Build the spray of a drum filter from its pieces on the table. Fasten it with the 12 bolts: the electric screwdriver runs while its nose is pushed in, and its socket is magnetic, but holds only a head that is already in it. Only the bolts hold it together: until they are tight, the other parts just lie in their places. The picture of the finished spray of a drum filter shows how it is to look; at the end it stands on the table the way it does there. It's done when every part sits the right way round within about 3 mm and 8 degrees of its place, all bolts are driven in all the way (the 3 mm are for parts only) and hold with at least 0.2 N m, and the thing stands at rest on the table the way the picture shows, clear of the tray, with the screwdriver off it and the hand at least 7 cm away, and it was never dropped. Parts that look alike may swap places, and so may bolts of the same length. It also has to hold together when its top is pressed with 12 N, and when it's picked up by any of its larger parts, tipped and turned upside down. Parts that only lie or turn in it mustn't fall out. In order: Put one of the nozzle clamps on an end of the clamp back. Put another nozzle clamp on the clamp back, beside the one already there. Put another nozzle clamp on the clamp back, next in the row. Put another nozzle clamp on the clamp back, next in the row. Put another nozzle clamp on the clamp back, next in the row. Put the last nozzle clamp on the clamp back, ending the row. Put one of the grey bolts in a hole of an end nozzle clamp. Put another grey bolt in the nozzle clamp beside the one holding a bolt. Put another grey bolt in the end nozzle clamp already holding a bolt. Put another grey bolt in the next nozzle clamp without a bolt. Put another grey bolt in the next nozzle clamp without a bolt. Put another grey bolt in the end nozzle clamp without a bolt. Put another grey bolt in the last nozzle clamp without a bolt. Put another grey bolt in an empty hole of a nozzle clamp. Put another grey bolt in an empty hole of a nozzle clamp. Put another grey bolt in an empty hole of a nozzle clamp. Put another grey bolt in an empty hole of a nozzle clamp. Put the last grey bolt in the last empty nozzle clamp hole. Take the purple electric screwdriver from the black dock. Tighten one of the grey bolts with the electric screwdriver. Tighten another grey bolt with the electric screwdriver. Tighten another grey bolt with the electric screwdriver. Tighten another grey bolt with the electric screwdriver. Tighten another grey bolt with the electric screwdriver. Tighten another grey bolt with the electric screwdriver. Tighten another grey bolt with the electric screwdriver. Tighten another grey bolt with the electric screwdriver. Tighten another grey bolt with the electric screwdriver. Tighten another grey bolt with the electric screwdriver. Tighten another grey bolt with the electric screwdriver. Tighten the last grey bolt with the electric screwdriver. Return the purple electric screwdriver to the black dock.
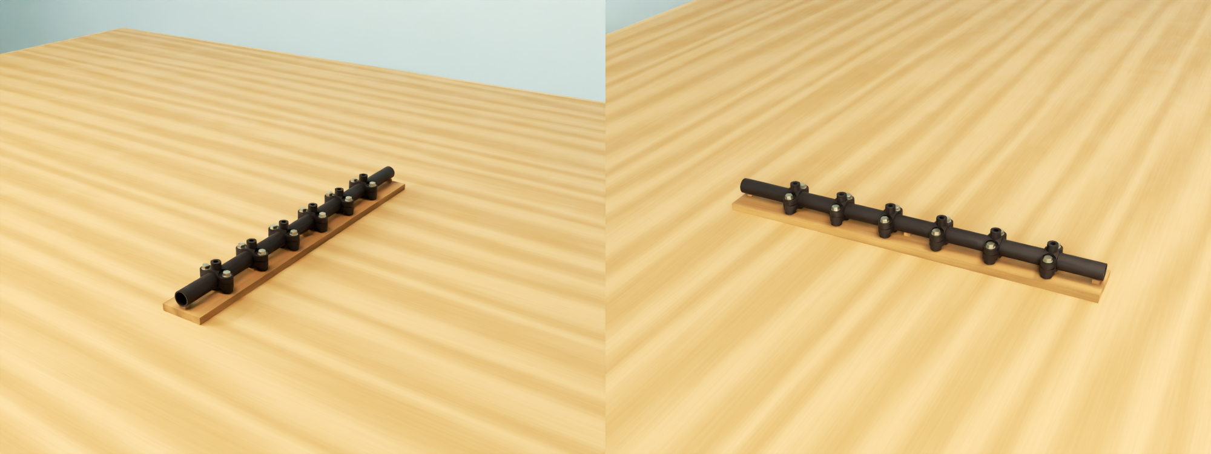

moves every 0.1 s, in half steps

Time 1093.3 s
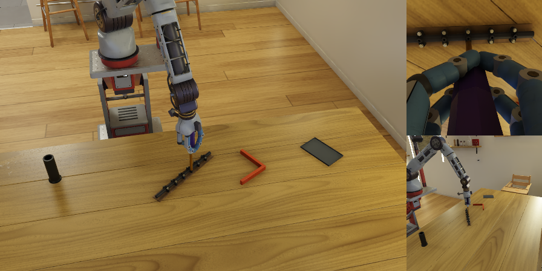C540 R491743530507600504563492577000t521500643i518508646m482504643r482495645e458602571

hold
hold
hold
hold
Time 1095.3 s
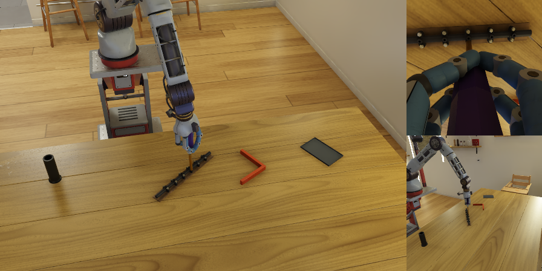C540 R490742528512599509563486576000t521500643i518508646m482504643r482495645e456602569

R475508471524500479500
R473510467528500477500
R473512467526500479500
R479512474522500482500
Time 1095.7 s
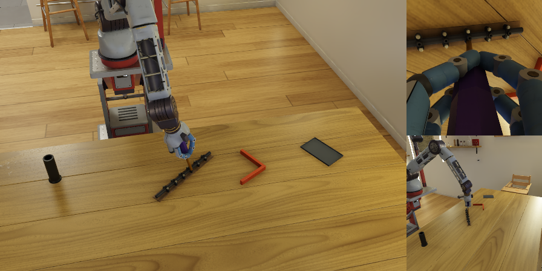C540 R485743523526593526559463572000t521500643i518509646m482504643r482495645e447609560

R484510482514500486500
R492504492
R498498498
R502492502498500502500
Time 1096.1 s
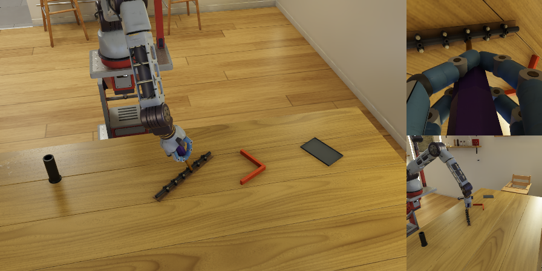C540 R484743521530590531557457570000t521500643i518508646m482504643r482495645e444612556

R504486504496500506500
R508480510490500510500t497520487
R512480512484500512500
R508484512482500514500
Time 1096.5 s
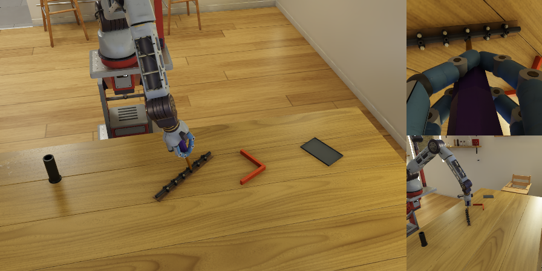C540 R485740523524594523560466573000t522500643i518509646m482504643r482494645e446607560

R506490506480500516500
R504492504480500518500
R504494504480500518500
R502496506480500518500
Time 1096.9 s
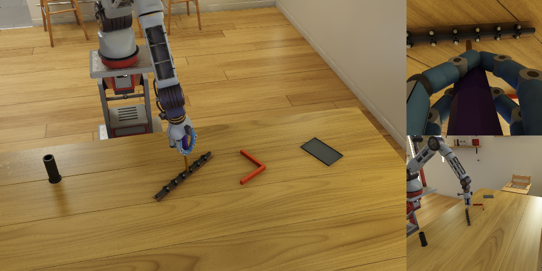C540 R486739524513599510563484576000t522500643i518509646m482504643r482494645e450602566

R504498504482500516500
hold
hold
hold
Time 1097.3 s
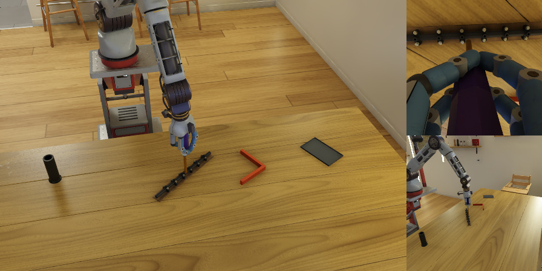C540 R486739524508600504564492577000t522500643i518509646m482504643r482494645e453600569

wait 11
R498498498
R496496494
R492496492
R492498490
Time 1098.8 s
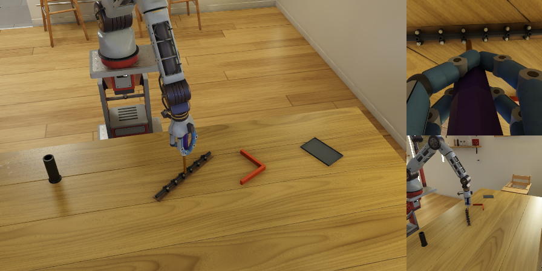C540 R485739523508600504564492577000t522500643i518509646m482504643r482494645e453600569

R492498490
R496500492
R498500496
R500502500
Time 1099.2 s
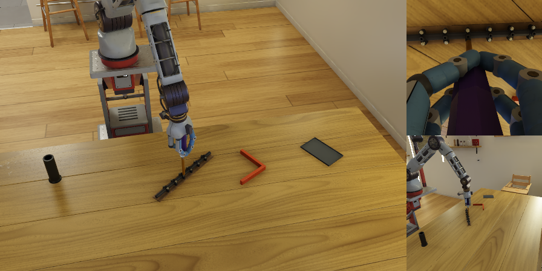C540 R484740521508600504564492577000t522500643i518509646m482504643r482494645e452601568

hold
R502502502
R502502500
R500502500
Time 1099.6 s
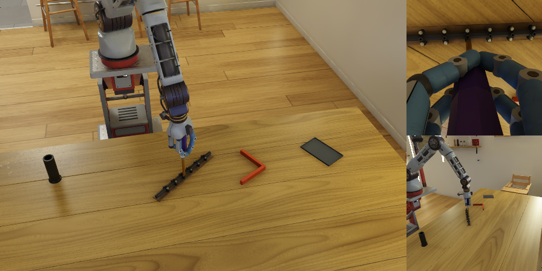C540 R484740522508600504564492577000t522500643i518509646m482504643r482495645e452601568

R500498500
hold
hold
hold
hold
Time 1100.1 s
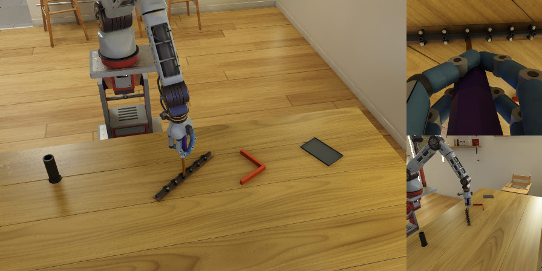C540 R484740522508600504564492577000t522500643i518509646m482504643r482494645e452601568

hold
hold
R498498502
hold
hold
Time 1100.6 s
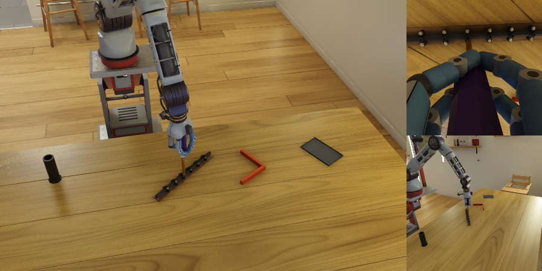C540 R484740522508600504564492577000t522500643i518509646m482504643r482494645e452601568

hold
hold
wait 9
R500500500
R500500498
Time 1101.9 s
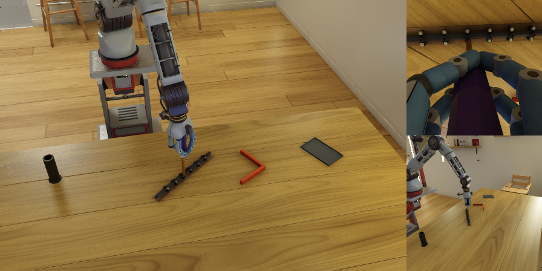C540 R484740522508600504564492577000t522500643i518509646m482504643r482495645e452601568

hold
R500502498
hold
R500500500
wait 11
R500502500
R500506500
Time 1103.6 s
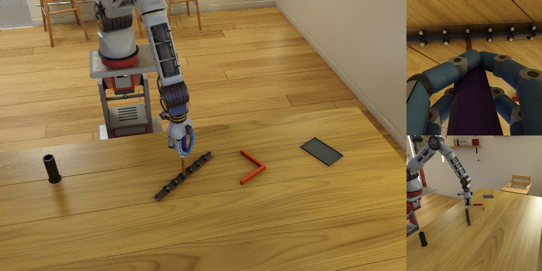C540 R484740522508600504564492577000t522500643i518509646m482504643r482495645e452601568

R502508500
R502508500
R500508500
R500510502
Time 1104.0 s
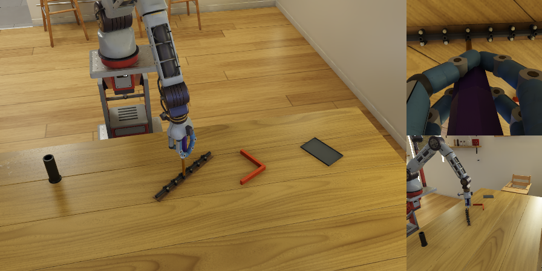C540 R484741521508600504564492577000t522500643i518509646m482504643r482495645e452602567

hold
R500508502
R502508500
R500510500
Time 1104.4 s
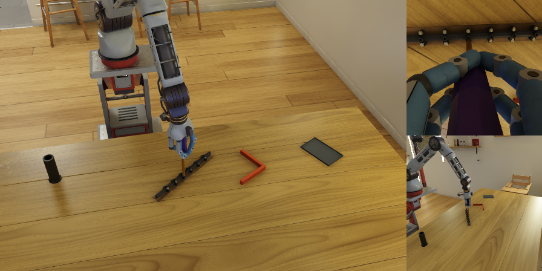C540 R484741521507600504564492577000t522500643i518509646m482504643r482494645e453602567

hold
R500508502
R502508502
R502510502
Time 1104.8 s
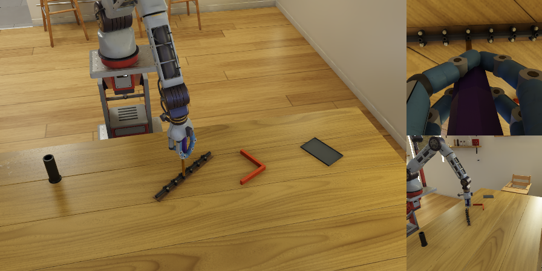C540 R484742521507600504564492577000t522500643i518509646m482504643r482494645e453603567

hold
hold
R500510502
hold
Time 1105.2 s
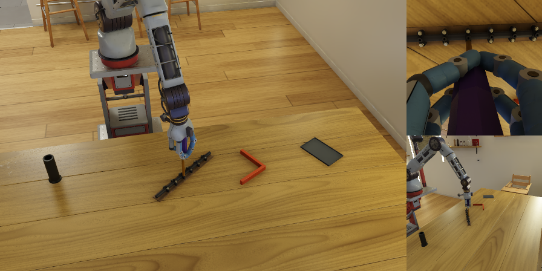C540 R484742521507600504563493577000t522500643i518509646m482504643r482494645e453603567

hold
R500510502
hold
hold
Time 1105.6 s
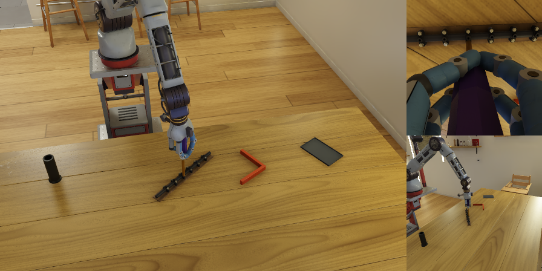C540 R484742521507600504563493577000t522500643i518509646m482504643r482494645e453603567

R500510502
hold
R500510502
hold
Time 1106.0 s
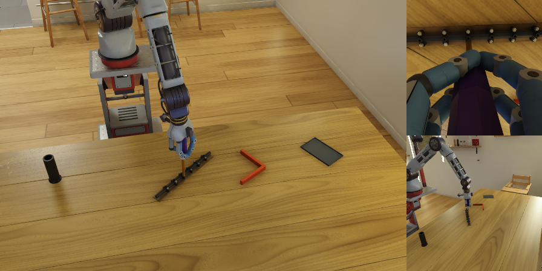C540 R484742521507600504563493577000t522500643i518509646m482504643r482494645e453603567

R502512502
hold
R500510502
hold
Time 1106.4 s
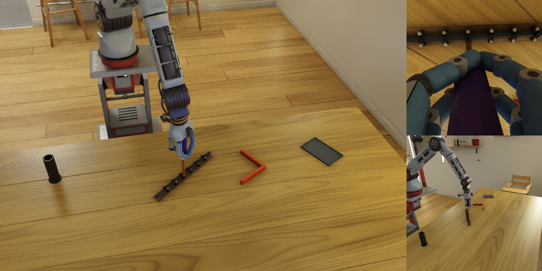C540 R484743521507600504563493577000t522500643i518509646m482504643r482494645e453603567

hold
R500510502
hold
hold
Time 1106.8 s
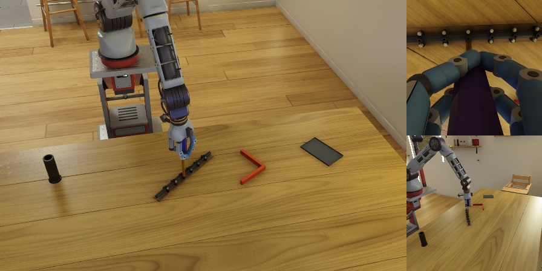C540 R484743521507600504563493577000t522500643i518509646m482504643r482494645e453603567

R502512502
hold
hold
R500510502
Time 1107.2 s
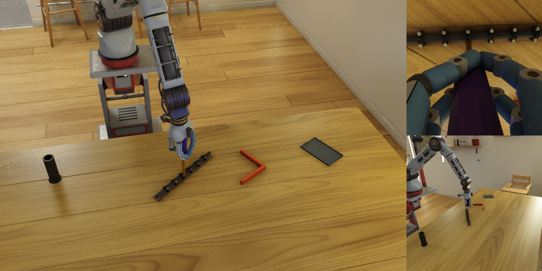C540 R484743522507600504563493577000t522500643i518509646m482504643r482495645e453603567

hold
R500510500500502498500
hold
hold
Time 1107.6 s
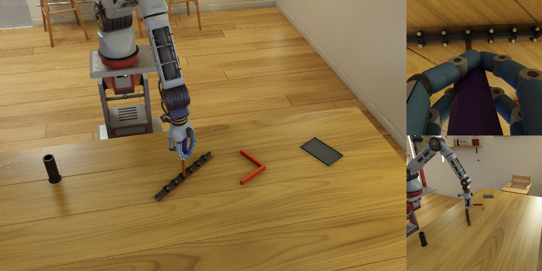C540 R484743522507600504564493577000t522500643i518509646m482504643r482495645e453603567

hold
hold
hold
R496504496504500496500
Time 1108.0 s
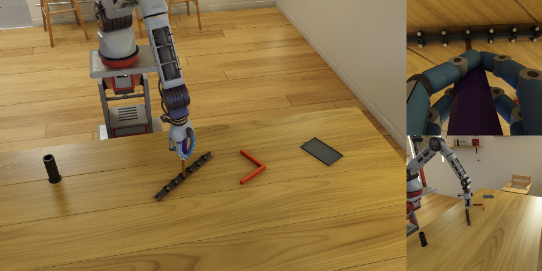C540 R484743522507600504564492577000t522500643i518509646m482504643r482495645e453603567

R490496490510500492500
R482498482516500484500
R477502474522500480500
R473508469526502477500
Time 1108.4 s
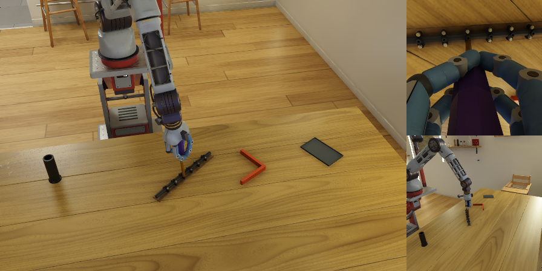C540 R482742519515598514562480575000t522500643i518509646m482504643r482495645e448606562

R473510467528500477500
R477512472524500481500
R482510478518500484500
R488504490510500490500
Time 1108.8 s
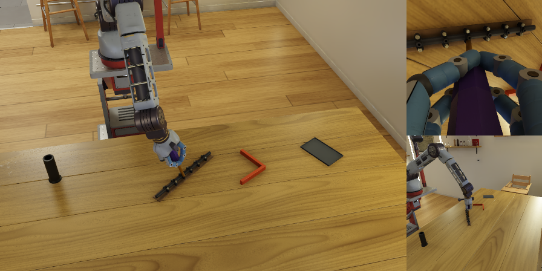C540 R478743513528591529558460570000t522500643i518509646m482504643r482495645e441614553

R494500496r500535475
R500492502500500500500
R504486502496502502500
R508480508492502508500
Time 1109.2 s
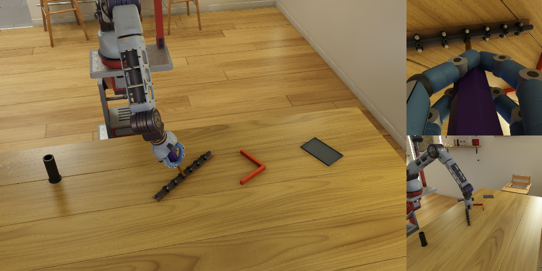C540 R477742513530591530558458570000t522500643i518508646m482504643r482494645e440614553

R512478512488500512500
R512482512484498514500
R508488506482500516500
R504492504480500516500
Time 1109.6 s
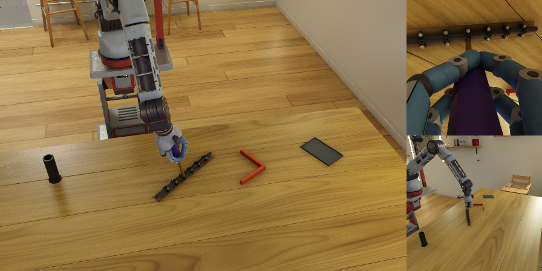C540 R479740515521596520561471574000t522500643i518509646m482504643r482494645e443608559

R502492502480500518500
R502494504480500518500
R502496504482500518500
R502498504486500512500
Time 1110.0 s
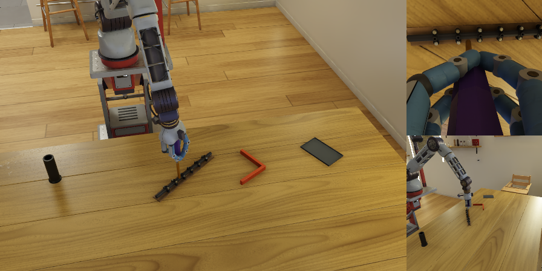C540 R479739515510599507563488576000t522500643i518509646m482504643r482494645e448603564

hold
hold
hold
hold
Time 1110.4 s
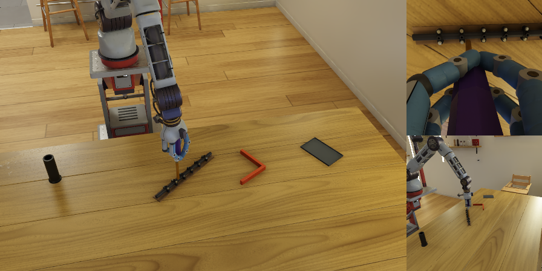C540 R479739515508600504564492577000t522500643i518509646m482504643r482494645e449602565

hold
hold
hold
hold
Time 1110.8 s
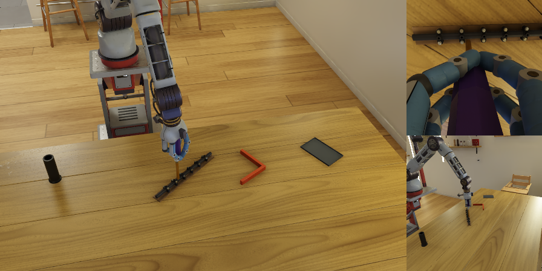C540 R479739515508600504564492577000t522500643i518509646m482504643r482494645e449602565

hold
hold
hold
hold
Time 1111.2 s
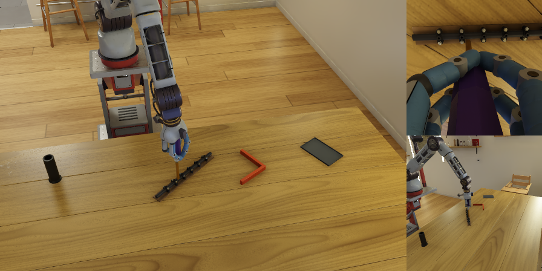C540 R479739515508600504564492577000t522500643i518509646m482504643r482494645e449602565

hold
hold
R498498498
R496498496
R494500492
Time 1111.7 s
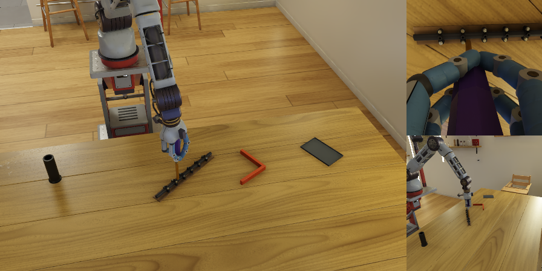C540 R479739515508600504564492577000t522500643i518509646m482504643r482494645e448602565

R494502490
R494502490
R496500492
R498500496
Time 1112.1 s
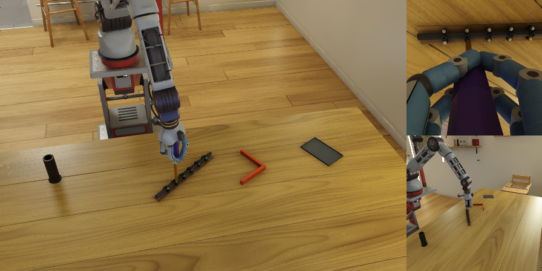C540 R478740513508600504564492577000t522500643i518509646m482504643r482494645e448603564

R500502498
R500502500
hold
R500498500
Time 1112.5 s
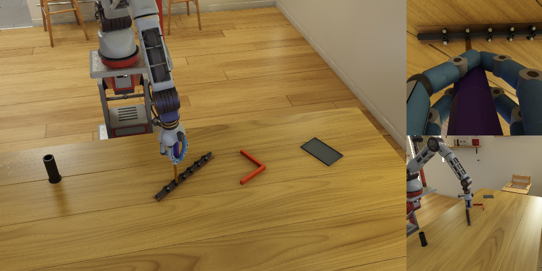C540 R478740513508600504564492577000t522500643i518509646m482504643r482494645e448604564

hold
hold
hold
hold
hold
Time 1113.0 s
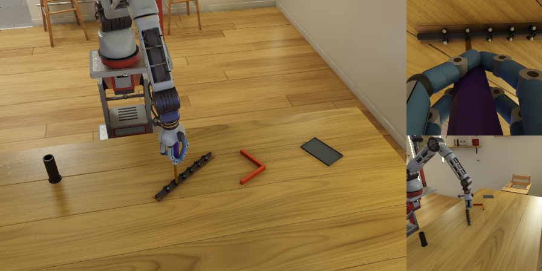C540 R478740513508600504564492577000t522500643i518509646m482504643r482494645e448604564

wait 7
R500500500
R500504500
R500510502
R500514502
hold
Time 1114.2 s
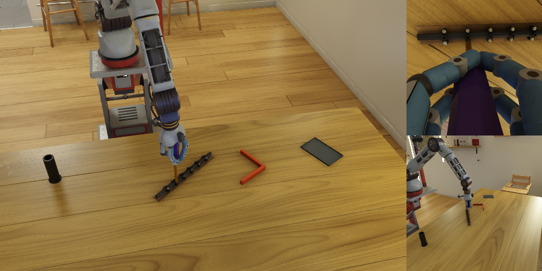C540 R478741513508600504564492577000t522500643i518509646m482504643r482494645e448604563

hold
R500508502
R502510502
R502510500
